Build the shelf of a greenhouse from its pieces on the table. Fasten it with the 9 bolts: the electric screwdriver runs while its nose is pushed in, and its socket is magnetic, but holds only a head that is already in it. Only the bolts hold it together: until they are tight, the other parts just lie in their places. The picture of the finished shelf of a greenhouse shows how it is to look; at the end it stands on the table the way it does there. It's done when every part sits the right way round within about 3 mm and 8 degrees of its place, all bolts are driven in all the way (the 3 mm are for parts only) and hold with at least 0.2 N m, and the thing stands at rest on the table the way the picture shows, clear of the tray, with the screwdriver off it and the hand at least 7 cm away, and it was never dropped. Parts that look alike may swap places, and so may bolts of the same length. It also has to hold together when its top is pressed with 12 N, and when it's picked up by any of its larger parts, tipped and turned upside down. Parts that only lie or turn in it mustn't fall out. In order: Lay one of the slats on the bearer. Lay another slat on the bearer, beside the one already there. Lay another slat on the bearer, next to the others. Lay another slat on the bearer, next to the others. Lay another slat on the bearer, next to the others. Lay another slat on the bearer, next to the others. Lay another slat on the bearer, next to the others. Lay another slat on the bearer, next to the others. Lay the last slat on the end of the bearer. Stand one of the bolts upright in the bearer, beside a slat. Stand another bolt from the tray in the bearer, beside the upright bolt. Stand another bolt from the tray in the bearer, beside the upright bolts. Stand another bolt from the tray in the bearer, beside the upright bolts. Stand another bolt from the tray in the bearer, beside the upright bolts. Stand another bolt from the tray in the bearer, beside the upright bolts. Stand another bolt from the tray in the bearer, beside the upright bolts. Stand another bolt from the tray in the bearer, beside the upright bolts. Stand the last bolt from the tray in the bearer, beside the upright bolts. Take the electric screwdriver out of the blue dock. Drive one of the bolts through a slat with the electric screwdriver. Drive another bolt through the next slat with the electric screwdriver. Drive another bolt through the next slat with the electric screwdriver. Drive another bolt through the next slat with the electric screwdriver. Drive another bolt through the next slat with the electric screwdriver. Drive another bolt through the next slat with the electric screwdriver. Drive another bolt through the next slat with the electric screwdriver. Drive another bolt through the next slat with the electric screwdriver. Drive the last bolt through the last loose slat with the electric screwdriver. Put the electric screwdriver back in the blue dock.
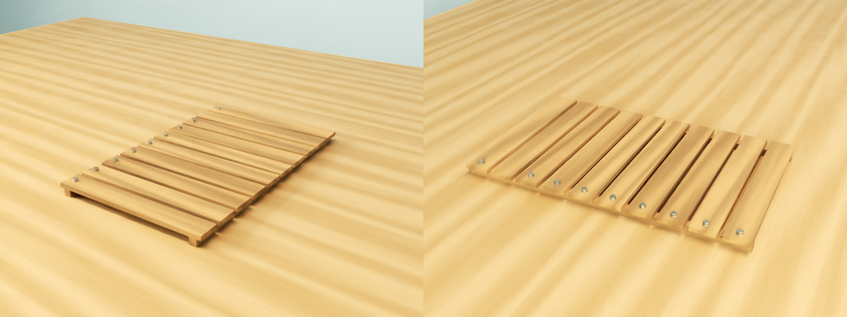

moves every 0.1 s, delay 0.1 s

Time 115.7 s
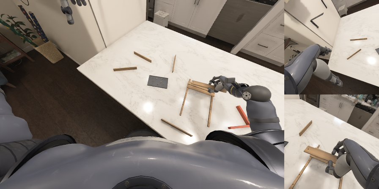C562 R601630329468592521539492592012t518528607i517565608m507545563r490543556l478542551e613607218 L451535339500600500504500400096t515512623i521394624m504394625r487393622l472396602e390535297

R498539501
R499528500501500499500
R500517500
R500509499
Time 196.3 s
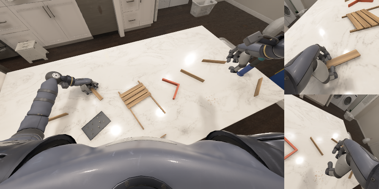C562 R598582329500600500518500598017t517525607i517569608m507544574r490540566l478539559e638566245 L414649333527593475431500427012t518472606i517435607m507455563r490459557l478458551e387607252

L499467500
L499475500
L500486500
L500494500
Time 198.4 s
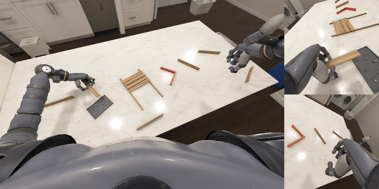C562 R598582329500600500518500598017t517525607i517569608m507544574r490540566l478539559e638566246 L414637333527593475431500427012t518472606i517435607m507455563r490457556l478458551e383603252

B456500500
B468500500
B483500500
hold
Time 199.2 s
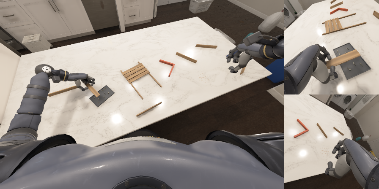C562 R598582329500600500518500598017t517525607i517569608m507544574r490540566l478539559e638566245 L414637333527593474431500427012t518472606i517435607m507455563r490457556l478458551e383603251

hold
hold
hold
hold
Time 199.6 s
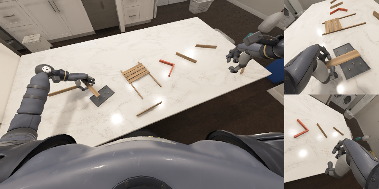C562 R598582329500600500518500598017t517525607i517569608m507544574r490540566l478539559e638566245 L414637333527593475431500427012t518472606i517435607m507455563r490457556l478458551e383603252

hold
hold
hold
hold
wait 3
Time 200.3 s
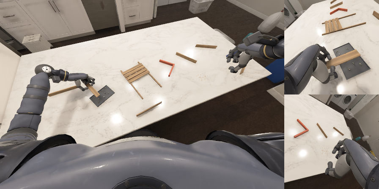C562 R598582329500600500518500598017t517525607i517569608m507544574r490540566l478539559e638566245 L414637333527593475431500427012t518472606i517435607m507455563r490457556l478458551e383603252

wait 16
Li501504499
hold
Lt500494497i501506498
L501499501
L503497502500498500500
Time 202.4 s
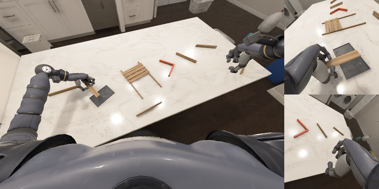C562 R598582329500600500518500598017t517525607i517569608m507544574r490540566l478539559e638566245 L414637333527593475431500427012t518471606i518434608m507455563r490457556l478458551e383603252

L508496506500496500500
L516496512500492500500
L525496519501487499500
L534497526501483499500
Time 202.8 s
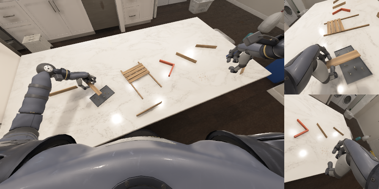C562 R598582329501600500518500598017t517525607i517569608m507544574r490540566l478539559e638566245 L419636337529593477438500422012t518471606i517434608m507455563r490457556l478458551e386605254

L539498531501480499500
L541499532502479499500
L542501532502478500500
L542501531502478500500t500494498
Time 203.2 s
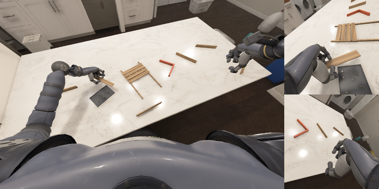C562 R598582329501600500518500598017t517525607i517569608m507544574r490540566l478539559e638566245 L433635349535593486459502409012t518471606i517434608m507455563r490457556l478458551e392610258

L543500530502478500500
L544500528502478500500e541519518
L544499523502478500500
L543499514501479500500
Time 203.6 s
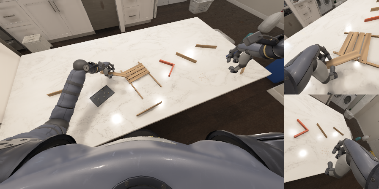C562 R598582329501600500518500598017t517525607i517569608m507544574r490540566l478539559e638566245 L451635362537593500490504401011t518471606i517435608m507455563r490457556l478458551e406617266

L544499505501480500500
L548500497501479501500
L551501491502478501500e542511501
L554500488502478501500e531503506
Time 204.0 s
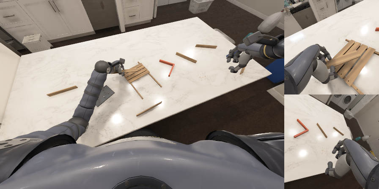C562 R598582329501600500518500598017t517525607i517569608m507544574r490540566l478539559e638566245 L473635366535593514524505403011t518471606i518435608m507455563r490457556l478458551e429624269

L551502486501480501500e525498512
L545504488501482500500e524496515
L536508490501485500500e523497511
L526511493501489500500
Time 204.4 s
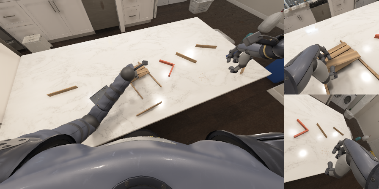C562 R598582329501600500518500598017t517525607i517569608m507544574r490540566l478539559e638566245 L491636361530592524548507412011t518471606i518435608m507455563r490457556l478458551e437624273

L516515495500493500500
L506516497
L501513499
L499509500
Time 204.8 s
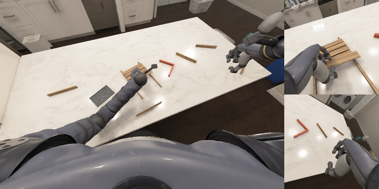C562 R598582329500600500518500598017t517525607i517569608m507544574r490540566l478539559e638566245 L499642359526592528558508419011t518471606i518435608m507455563r490457556l478458551e443625272

L500505500
hold
L500500500
hold
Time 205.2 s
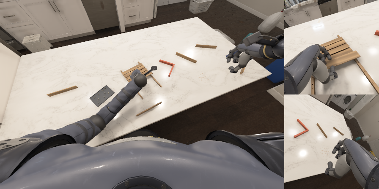C562 R598582329500600500518500598017t517525607i517569608m507544574r490540566l478539559e638566245 L499644359527592528557508418011t518471606i518435608m507455563r490457556l478458551e443625272

hold
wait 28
L499502500
L497505500e495500501
L497508500
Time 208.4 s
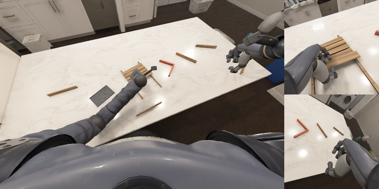C562 R598582329500600500518500598017t517525607i517569608m507544574r490540566l478539559e638566245 L499645359527592528557508418011t518471606i518435608m507455563r490457556l478458551e443625272

L499508500
L501507499
L501505499
L500504500
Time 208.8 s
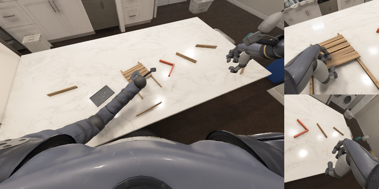C562 R598582329500600500518500598017t517525607i517569608m507544574r490540566l478539559e638566245 L498648359527592528557508418011t518471606i518435608m507455563r490457556l478458551e442625271

L500503500
hold
hold
L500500500
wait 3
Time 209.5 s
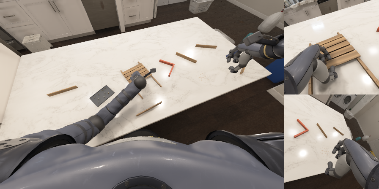C562 R598582329500600500518500598017t517525607i517569608m507544574r490540566l478539559e638566245 L498649359527592528557508418011t518471606i518435608m507455563r490457556l478458551e442625271

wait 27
Lt501494498
hold
hold
hold
hold
hold
hold
L501500499502499502500
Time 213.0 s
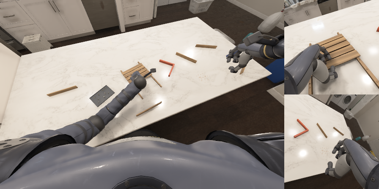C562 R598582329500600500518500598017t517525607i517569608m507544574r490540566l478539559e638566245 L498649359527592528557508418011t518471607i518435608m507455563r490457556l478458551e442625271

L501500498504498503500
L501500498504499502500
L500499499t500495498i500504499
Lt500498499i500502499
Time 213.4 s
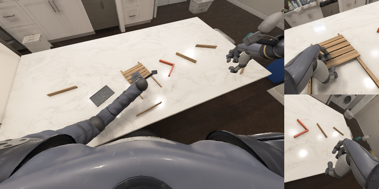C562 R598582329500600500518500598017t517525607i517569608m507544574r490540566l478539559e638566245 L498649359524592532558513420011t518471607i518435608m507455563r490457556l478458551e443626270

L500500500t500501500i500499500
Lt500502500i500498500
Lt500504500i500496500
Lm500501502r500501502l500501501
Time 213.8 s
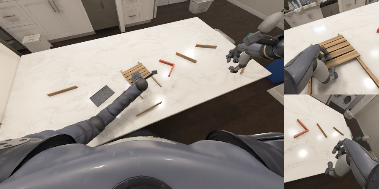C562 R598582329500600500518500598017t517525607i517569608m507544574r490540566l478539559e638566245 L499649359524592532558513420014t518473606i517433608m507455563r490457556l478458551e442626270

Lt499502500m500501506r500503503l501502503
Lt499501500m500502507r500502506l501503504
Lm500500506r500500505l500501505
L500500501502500502500m500500505r500500503
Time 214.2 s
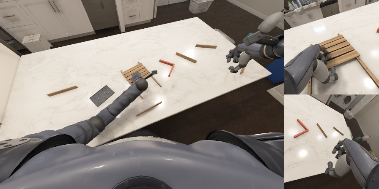C562 R598582329500600500518500598017t517525607i517569608m507544574r490540566l478539559e638566245 L499649359524592532558513420016t517475606i517431608m507457569r490459561l479461555e443626270

L501500503503500503500r500500502l500500502
L501499503503500502500m500500503r500500502l500500502
L500499502r500500502
L498500501r500500502l501500502
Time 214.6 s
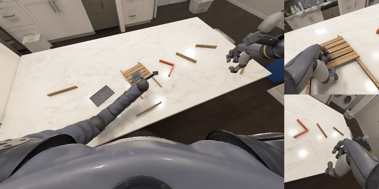C562 R598582329500600500518500598017t517525607i517569608m507544574r490540566l478539559e638566245 L499648360521591535558518420017t517476606i517431608m507457574r490459564l478461558e443625270

Lr500501502
L499500501
hold
L500499501
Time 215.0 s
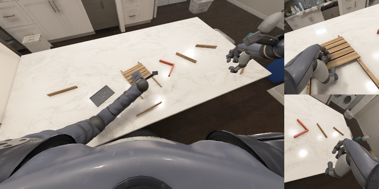C562 R598582329500600500518500598017t517525607i517569608m507544574r490540566l478539559e638566245 L498649360521591535558518420017t517476606i517431608m507457574r490460566l479461560e443625271

hold
L500498499
L500497498
L500493498498500499500
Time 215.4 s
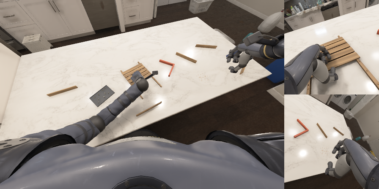C562 R598582329500600500518500598017t517525607i517569608m507544574r490540566l478539559e638566245 L498648360521591535558518420017t517476606i517431608m507457574r490460566l479461560e443625271

L499490498496500497500
L499491499
hold
hold
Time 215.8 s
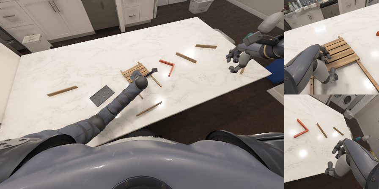C562 R598582329500600500518500598017t517525607i517569608m507544574r490540566l478539559e638566245 L498645360523592532558513420017t517476606i517431608m507457574r490460566l479461560e443625271

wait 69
L500498500
L500494500
L499488500t500497500i500501500
L496482499t500497499i500503499m500500499r500500499l500500499e497497506
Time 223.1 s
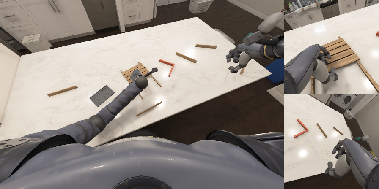C562 R598582329500600500518500598017t517525607i517569608m507544574r490540566l478539559e638566245 L498644360523592532558513420017t517476606i517431608m507457574r490460566l479461560e443625271

L490479497t500495499i500506498m500500497r500500497l500500497
L481480496500501500500t500495499
L470485494i501504499m500500497r500500497l501500497e472498499
L459489492500502500500t500497499i500503499m500500497r500500497l501499498
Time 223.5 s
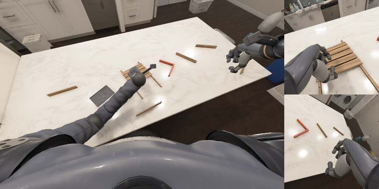C562 R598582329500600500518500598017t517525607i517569608m507544574r490540566l478539559e638566245 L494636359524592532558513419010t517471606i518436606m507457572r490460564l479461557e440624273

L452492491500502500500t500497499i500503499m500500497r500500497l500500498e455497489
L450495490500502500500t500502501i499498502m500500502r500500504l500500504
L450497489500503500500m500499504r500499504
L452497490r500499504l500500504
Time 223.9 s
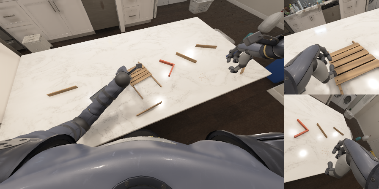C562 R598582329500600500518500598017t517525607i517569608m507544574r490540566l478539559e638566245 L475632355525592532556513418005t517468605i518438606m507457569r490460562l479461556e422623268

L453497491499502500500i500499500m500500502e458488479
L452498492499502500500m500500502r500500501
L449497492500502500500
L449496492500502500500
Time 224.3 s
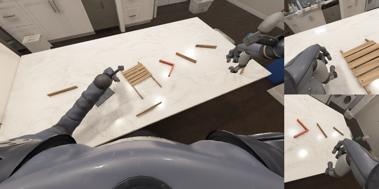C562 R598582329500600500518500598017t517525607i517569608m507544574r490540566l478539559e638566245 L455631351526592530553513416009t517470606i518435608m507456574r490459566l479461560e404619258

L449495491500503500500e456472474
L448496491
L448496490500502500500
L449497489500502500500
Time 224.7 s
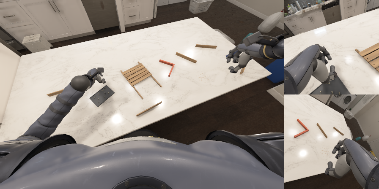C562 R598582329500600500518500598017t517525607i517569608m507544574r490540566l478539559e638566245 L430629346527592529550513414010t517470606i518435608m507456574r490460566l479461560e383604243

L454496490500502500500e468459474
L462496492500502500500
L470497495
L480499497500501500500
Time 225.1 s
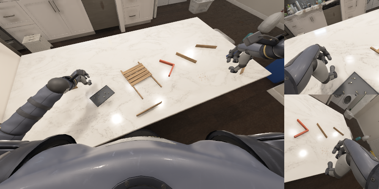C562 R598582329500600500518500598017t517525607i517569608m507544574r490540566l478539559e638566245 L412628342528592528547513413010t517470606i518435608m507456574r490460566l479461560e372589234

L489500498
L495500499
hold
hold
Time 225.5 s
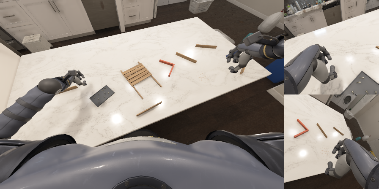C562 R598582329500600500518500598017t517525607i517569608m507544574r490540566l478539559e638566245 L408628341528592528546513412010t517470606i518435608m507456574r490460566l479461560e370586233

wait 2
L496501501500500501500
L487502503499500503500e502504500
L475502505497499506500e504508499
L463503505496499507500e506512498
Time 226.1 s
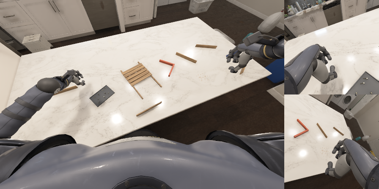C562 R598582329500600500518500598017t517525607i517569608m507544574r490540566l479539559e638566245 L404628342525593527546513412010t517470606i518435608m507456574r490460566l479461560e371586233

L454506503495499508500e508514497
L448509499493500508500e509516497
L446510495492501507500e510517497
L448512490492501505500e511518497
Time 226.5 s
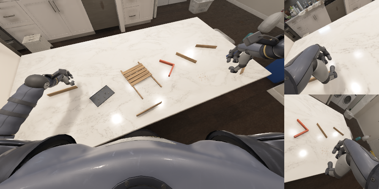C562 R598582329500600500518500598017t517525607i517569608m507544574r490540566l478539559e638566245 L383631343515597519545511411010t517470606i518435608m507456574r490460566l479461560e374592232

L452513486493502503500e512517497
L459513483493503502500e511515497
L468513483494503500500e509512498
L477510486496503500500e507509498
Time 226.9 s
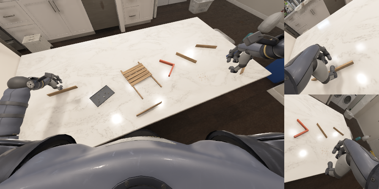C562 R598582329500600500518500598017t517525607i517569608m507544574r490540566l478539559e638566245 L364636336512599508542503409010t517470606i518435608m507456574r490460566l479461560e378599231

L486507491498502500500
L493504495
hold
hold
